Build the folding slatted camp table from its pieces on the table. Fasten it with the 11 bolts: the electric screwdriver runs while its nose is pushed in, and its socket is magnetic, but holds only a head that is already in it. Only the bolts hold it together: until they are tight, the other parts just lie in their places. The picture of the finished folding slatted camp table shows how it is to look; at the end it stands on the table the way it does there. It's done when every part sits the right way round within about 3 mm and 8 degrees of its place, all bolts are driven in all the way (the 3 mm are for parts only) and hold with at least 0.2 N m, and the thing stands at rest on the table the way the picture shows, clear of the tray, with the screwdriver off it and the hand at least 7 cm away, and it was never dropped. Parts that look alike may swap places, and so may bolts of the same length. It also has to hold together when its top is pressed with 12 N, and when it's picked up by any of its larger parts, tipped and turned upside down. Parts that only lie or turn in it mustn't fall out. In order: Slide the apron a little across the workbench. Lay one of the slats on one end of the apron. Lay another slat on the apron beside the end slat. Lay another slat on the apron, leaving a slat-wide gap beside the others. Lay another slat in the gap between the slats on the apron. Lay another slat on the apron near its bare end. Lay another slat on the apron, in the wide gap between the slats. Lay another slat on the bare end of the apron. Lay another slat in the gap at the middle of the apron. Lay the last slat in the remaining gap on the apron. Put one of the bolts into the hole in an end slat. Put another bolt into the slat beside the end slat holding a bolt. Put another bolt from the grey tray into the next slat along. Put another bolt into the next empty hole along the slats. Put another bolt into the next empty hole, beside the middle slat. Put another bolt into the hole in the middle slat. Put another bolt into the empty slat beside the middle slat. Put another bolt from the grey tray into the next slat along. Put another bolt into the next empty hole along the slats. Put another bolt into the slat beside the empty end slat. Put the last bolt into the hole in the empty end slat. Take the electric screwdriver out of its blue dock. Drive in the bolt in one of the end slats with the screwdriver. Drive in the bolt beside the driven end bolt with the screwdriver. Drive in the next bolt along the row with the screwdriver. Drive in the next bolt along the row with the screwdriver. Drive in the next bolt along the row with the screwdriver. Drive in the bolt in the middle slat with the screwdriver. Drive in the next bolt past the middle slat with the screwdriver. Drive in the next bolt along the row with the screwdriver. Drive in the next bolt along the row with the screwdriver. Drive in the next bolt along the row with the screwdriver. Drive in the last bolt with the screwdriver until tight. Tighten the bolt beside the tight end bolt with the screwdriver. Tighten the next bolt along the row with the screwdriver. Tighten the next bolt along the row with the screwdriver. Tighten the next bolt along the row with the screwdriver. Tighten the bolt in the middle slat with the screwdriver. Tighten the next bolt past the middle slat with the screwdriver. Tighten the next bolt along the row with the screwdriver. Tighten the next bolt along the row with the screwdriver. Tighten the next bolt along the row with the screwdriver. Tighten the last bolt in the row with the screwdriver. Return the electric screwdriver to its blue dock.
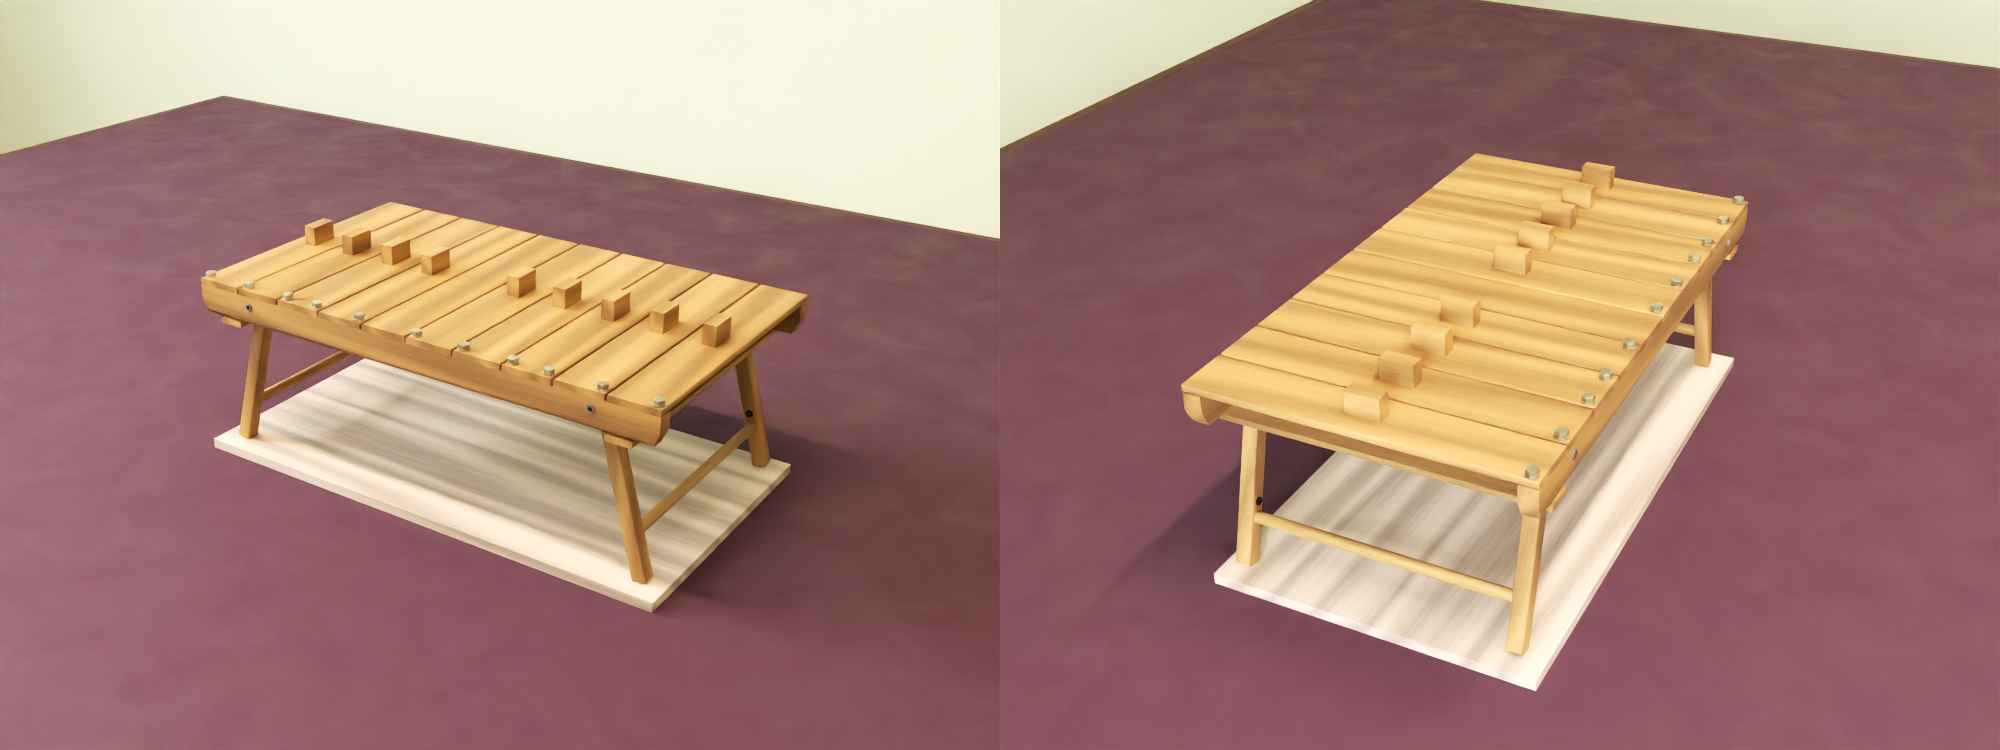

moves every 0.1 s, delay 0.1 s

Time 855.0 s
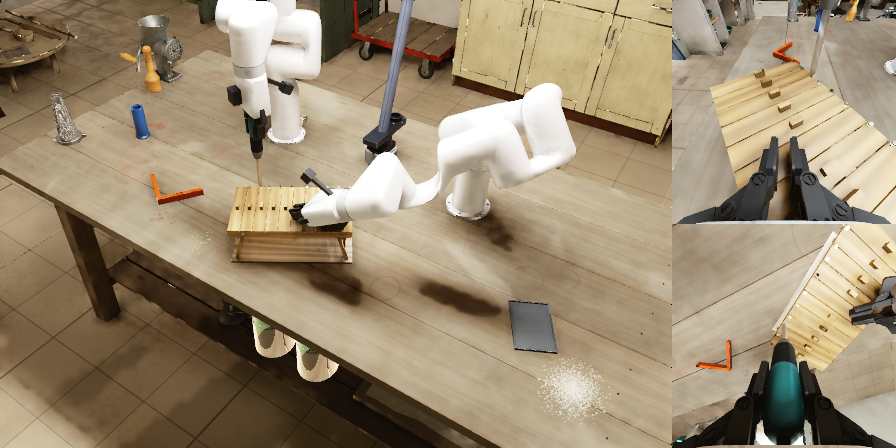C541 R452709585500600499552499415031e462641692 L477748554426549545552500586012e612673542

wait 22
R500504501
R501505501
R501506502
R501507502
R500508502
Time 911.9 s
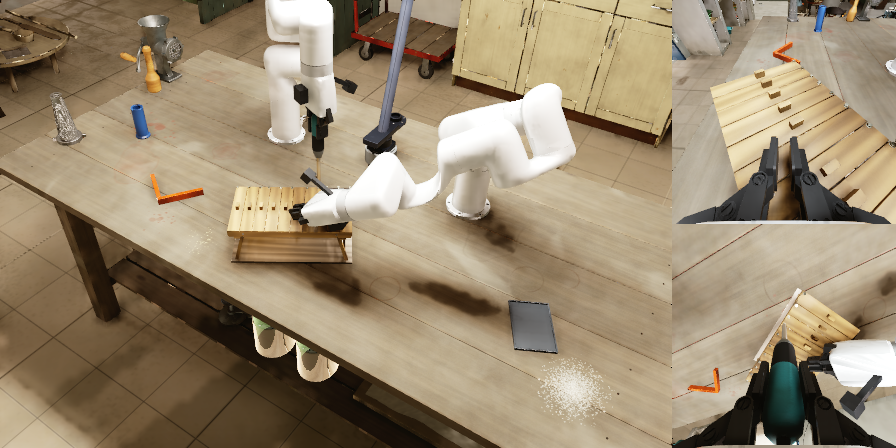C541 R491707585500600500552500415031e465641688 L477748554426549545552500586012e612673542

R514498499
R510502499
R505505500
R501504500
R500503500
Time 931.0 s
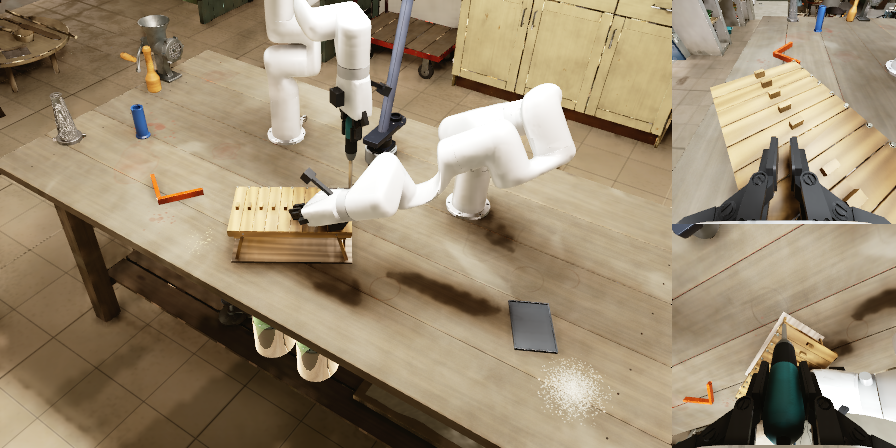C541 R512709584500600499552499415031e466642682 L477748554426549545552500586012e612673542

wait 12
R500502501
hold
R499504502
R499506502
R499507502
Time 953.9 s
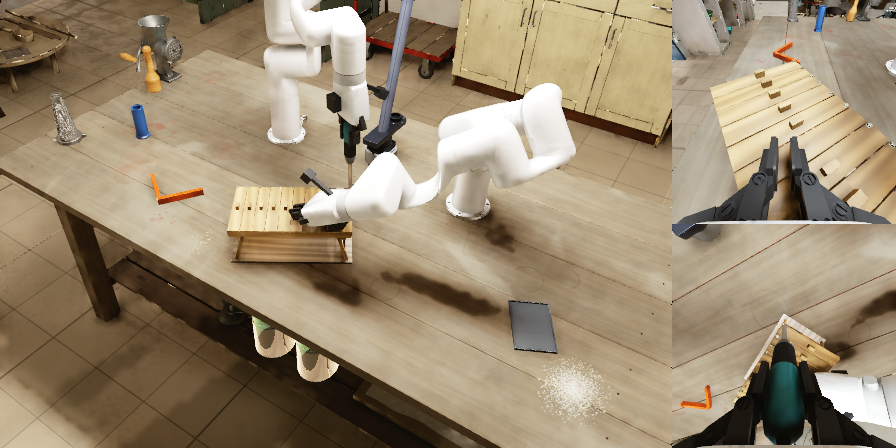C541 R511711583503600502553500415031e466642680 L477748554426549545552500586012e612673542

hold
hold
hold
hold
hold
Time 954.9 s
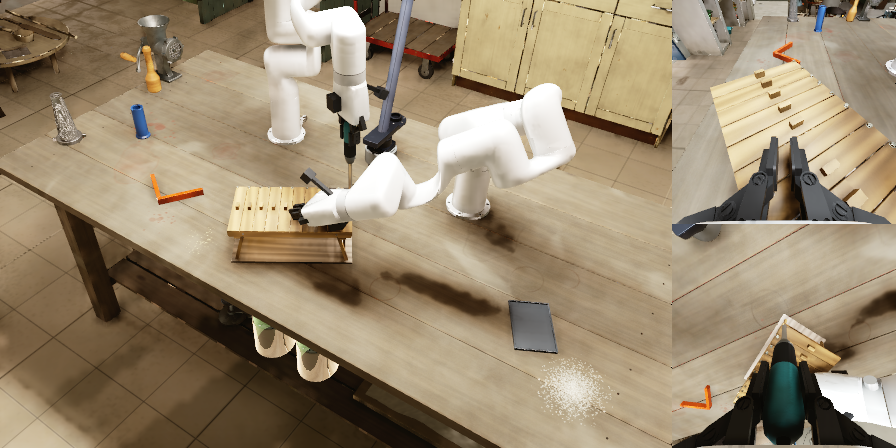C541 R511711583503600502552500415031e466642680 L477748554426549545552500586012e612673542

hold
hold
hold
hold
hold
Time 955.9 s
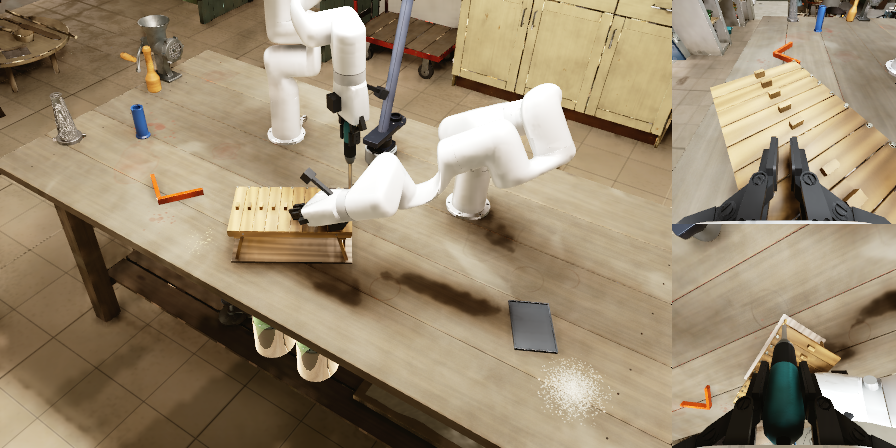C541 R511711583503600502552500415031e466642680 L477748554426549545552500586012e612673542

hold
hold
hold
hold
hold
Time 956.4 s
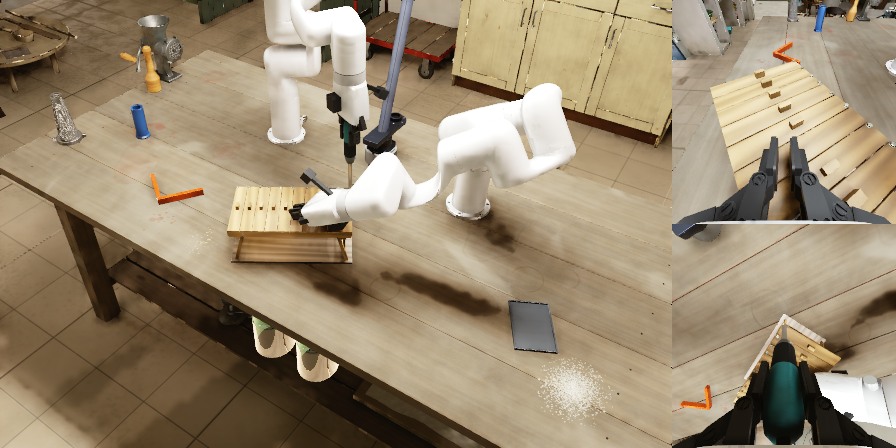C541 R511711583503600502552500415031e466642680 L477748554426549545552500586012e612673542

hold
hold
hold
hold
hold
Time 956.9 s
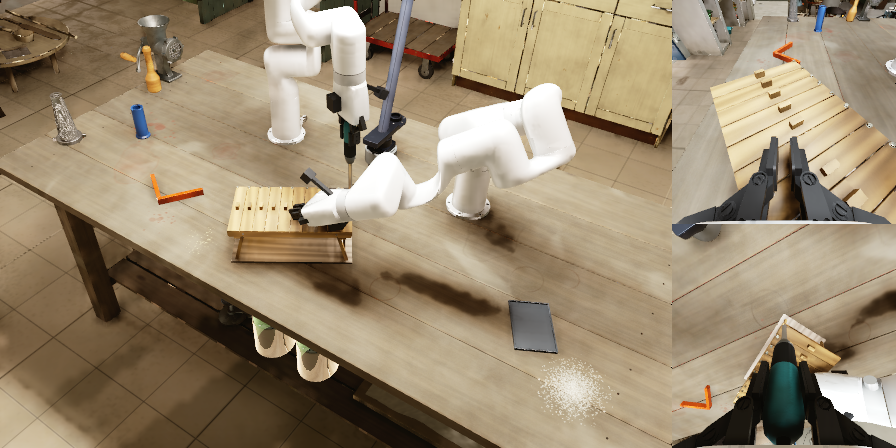C541 R511711583503600502552500415031e466642680 L477748554426549545552500586012e612673542

hold
hold
hold
hold
R499508502
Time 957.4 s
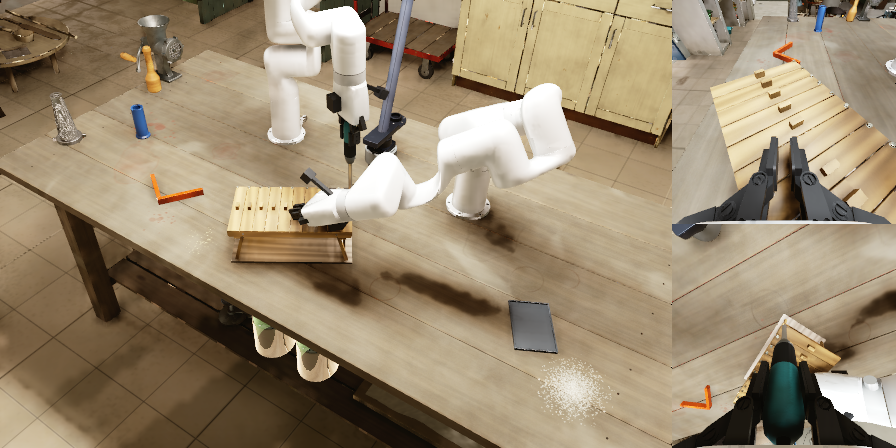C541 R511711583503600502552500415031e466642680 L477748554426549545552500586012e612673542

R501506503500500501500
R502503504499500502500
R503499503498500502500
R502497502499500502500
R501496501
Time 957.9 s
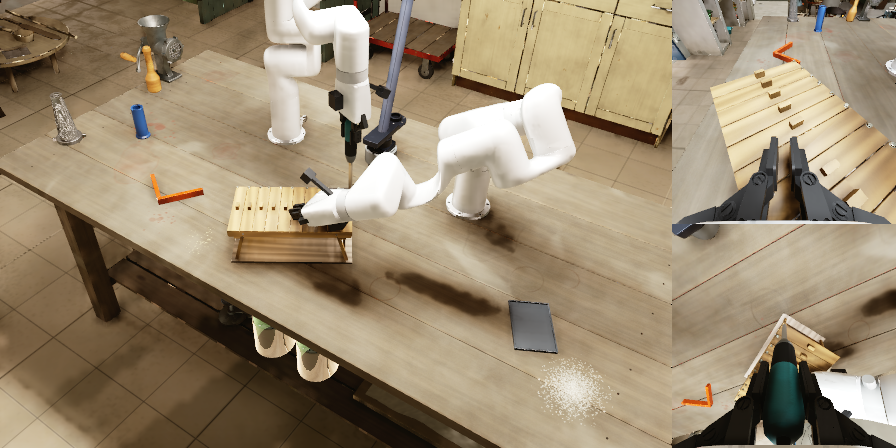C541 R512711584501600500552500415031e466642681 L477748554426549545552500586012e612673542

R501495500
R500491500
R498489500
R491491500
R484496499
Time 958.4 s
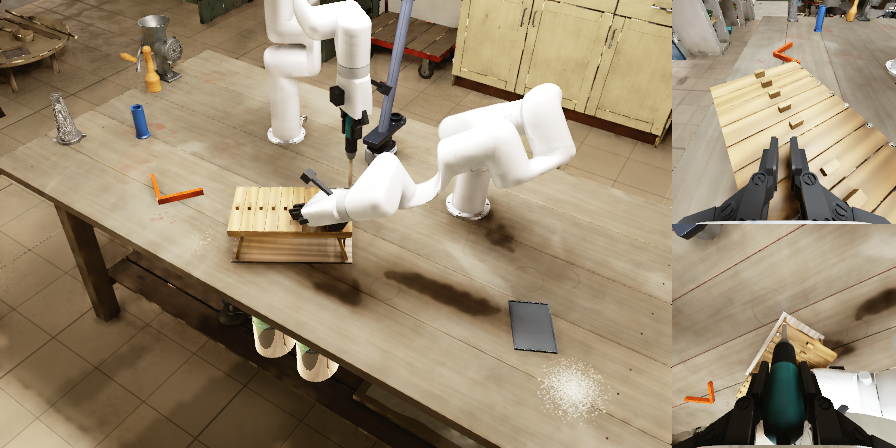C541 R512708585500600500552500415031e466642682 L477748554426549545552500586012e612673542

R480499499
R484503501
R491504500
R496505500
R499503500
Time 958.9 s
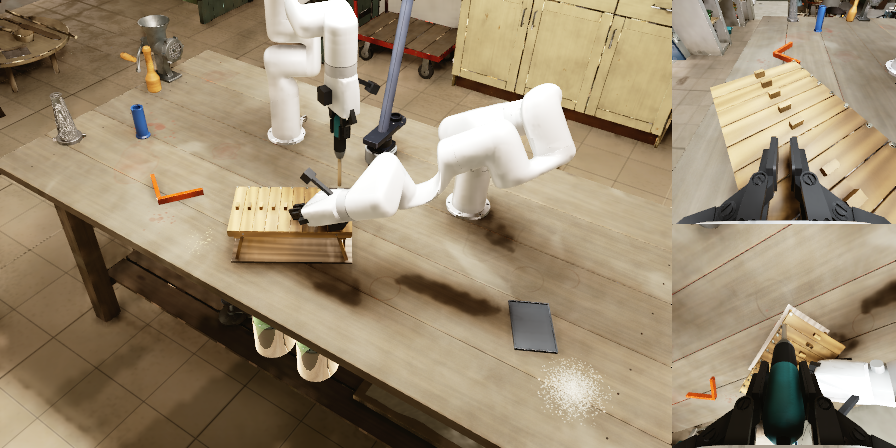C541 R504709584500600500552500415031e466641684 L477748554426549545552500586012e612673542

R500502500
R500502500
R500503501
R500504501
R499505501
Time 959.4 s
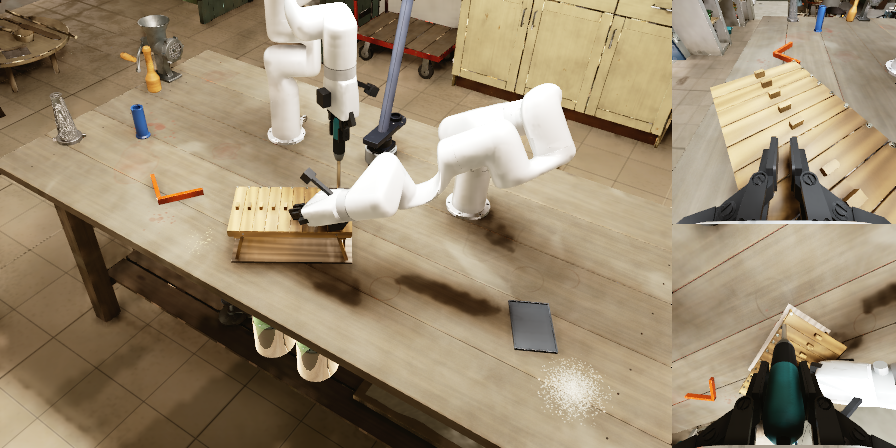C541 R504710584500600500552500415031e466641684 L477748554426549545552500586012e612673542

R498505500501500499500
R497505499502500499500
R497504497503500499500
R498505498503500499500
R498505499
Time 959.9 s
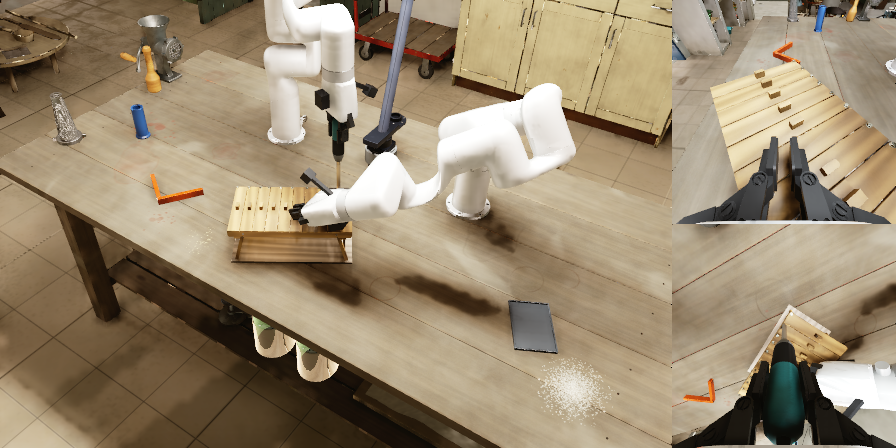C541 R503710583502600502552501415031e465642683 L477748554426549545552500586012e612673542

R499506501
R500507501
R500508502
R499508502
R499509502
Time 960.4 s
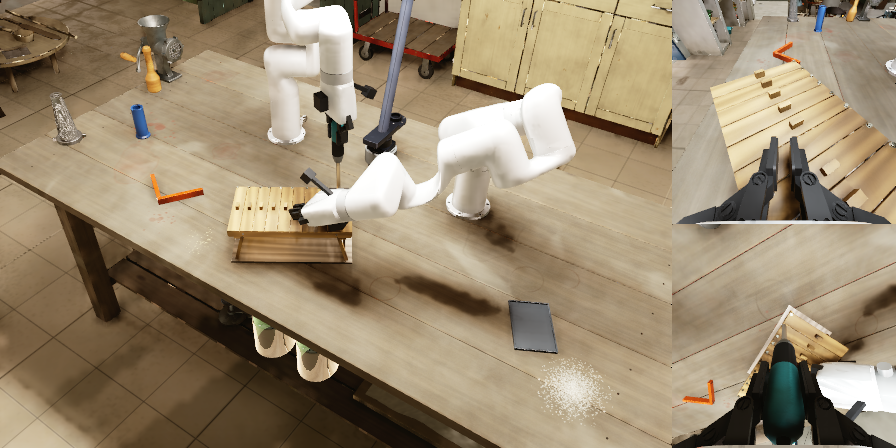C541 R503711583502600502552501415031e465642683 L477748554426549545552500586012e612673542

R499509502
R499510502
hold
hold
hold
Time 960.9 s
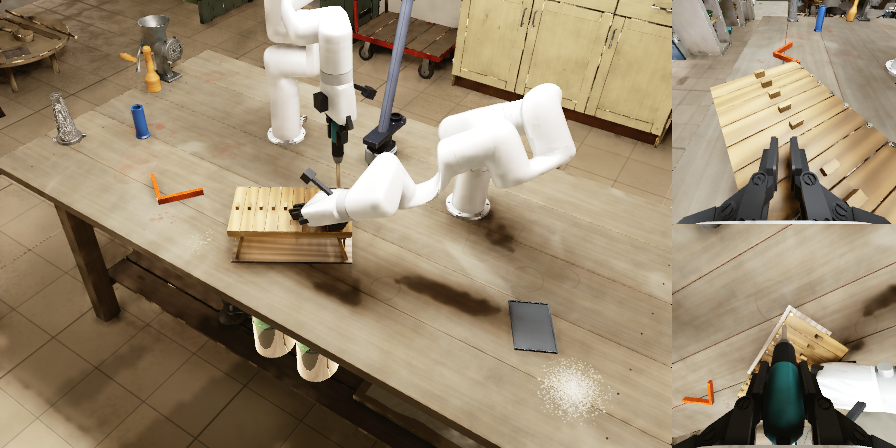C541 R503711583503600502552500415031e465642683 L477748554426549545552500586012e612673542

hold
hold
hold
hold
hold
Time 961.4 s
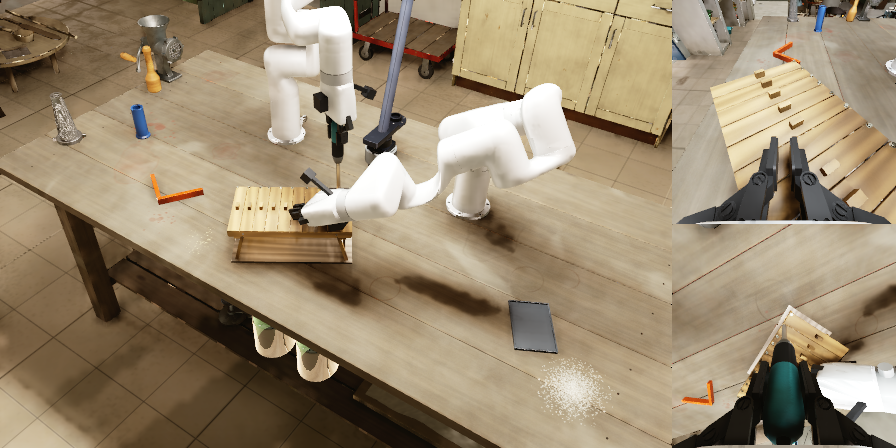C541 R503711583503600502552500415031e465642683 L477748554426549545552500586012e612673542

hold
hold
hold
hold
hold
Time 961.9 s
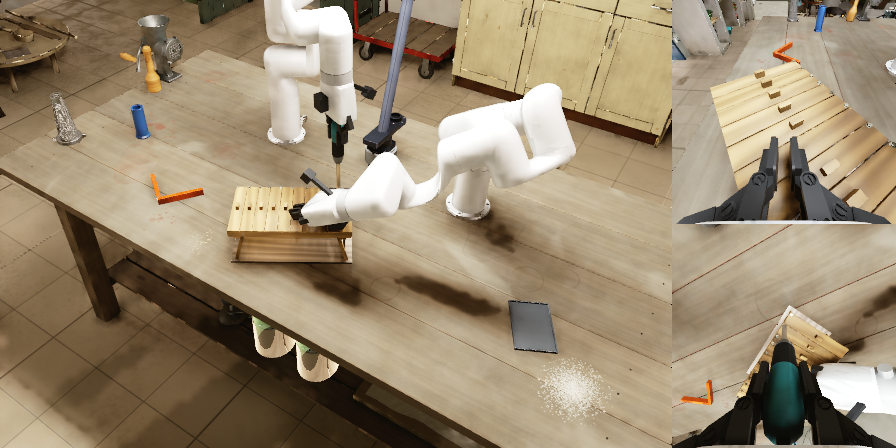C541 R503711583502600502552500415031e465642683 L477748554426549545552500586012e612673542

hold
hold
hold
hold
hold
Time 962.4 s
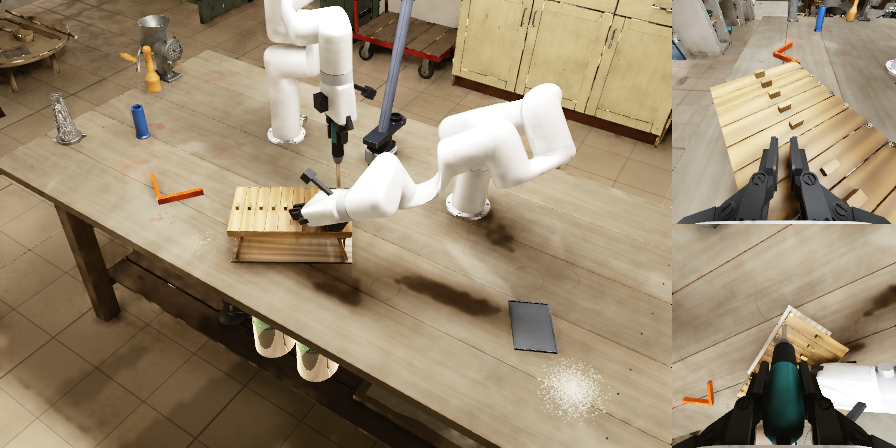C541 R503711583503600502552500415031e465642683 L477748554426549545552500586012e612673542

hold
hold
hold
hold
hold
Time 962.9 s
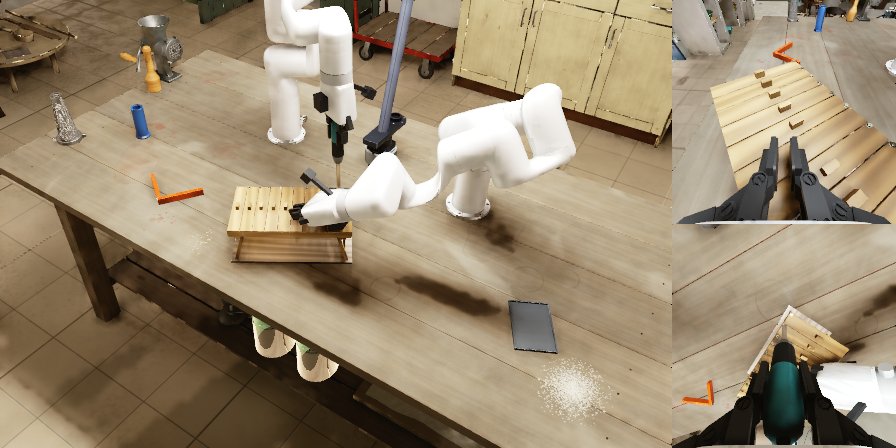C541 R503711583503600502552500415031e465642683 L477748554426549545552500586012e612673542

hold
hold
hold
hold
hold
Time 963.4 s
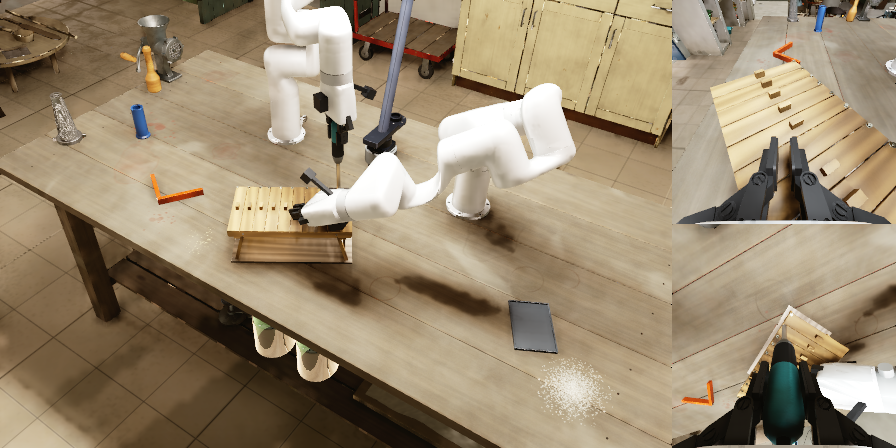C541 R503711583503600502552500415031e465642683 L477748554426549545552500586012e612673542

hold
hold
hold
R500506502501500501500
R501503503500500502500
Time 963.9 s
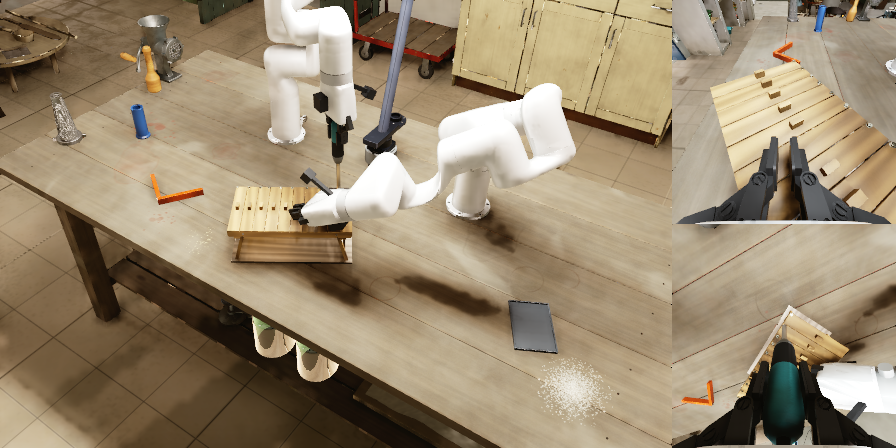C541 R503711583503600502552500415031e465642683 L477748554426549545552500586012e612673542

R503500504499500502500
R503498503498500502500
R502497501
R500495500
R500492500
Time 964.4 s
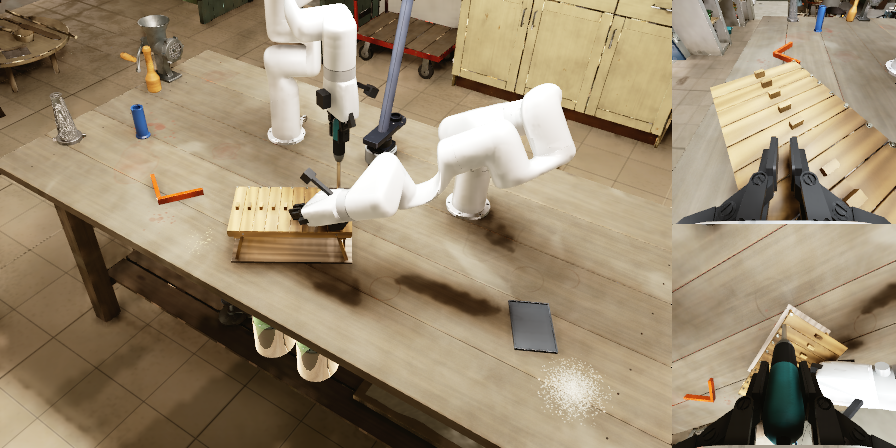C541 R504710584500600500552500415031e466641685 L477748554426549545552500586012e612673542

R499489500
R493491500
R485496500
R480499499
R483502500
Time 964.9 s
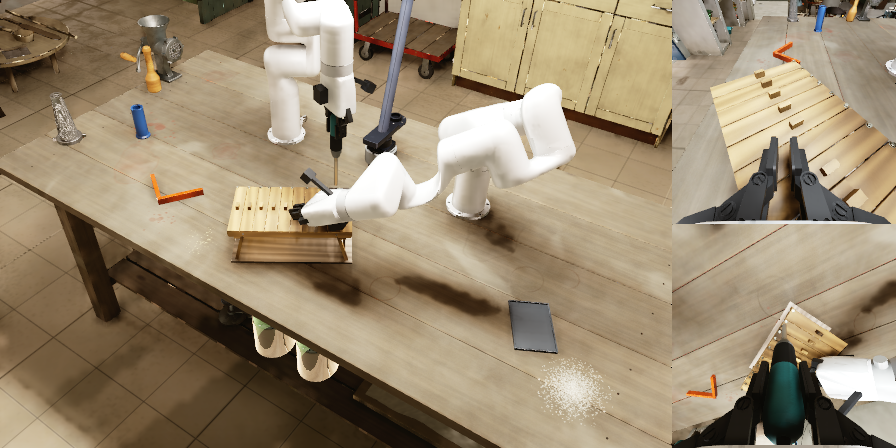C541 R500707584500600499552499415031e465641686 L477748554426549545552500586012e612673542

R489504501
R495503500
R500504500
R500504500
R501503500
